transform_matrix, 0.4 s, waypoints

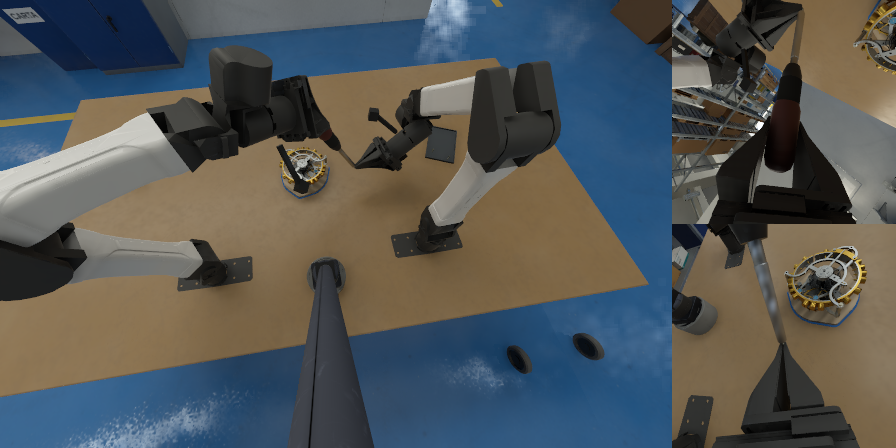R 278 -131 106, -17 76 -63, 99 15 -9, 1. L 276 -32 258, 65 -65 -39, 50 75 -43, 34. Camera -103 -9 621, 38 -6 -92, -15 -99 0
right matrix: -0.025 0.985 -0.170 0.278 0.635 0.147 0.759 -0.131 0.772 -0.089 -0.629 0.106; gripper: 0.001
left matrix: -0.577 0.496 0.650 0.276 -0.088 0.753 -0.652 -0.032 -0.812 -0.433 -0.390 0.258; gripper: 0.034

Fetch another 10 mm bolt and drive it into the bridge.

right matrix: -0.023 0.985 -0.171 0.278 0.634 0.147 0.760 -0.131 0.773 -0.090 -0.628 0.107; gripper: 0.018
left matrix: -0.577 0.495 0.650 0.276 -0.089 0.753 -0.652 -0.032 -0.812 -0.434 -0.390 0.258; gripper: 0.024
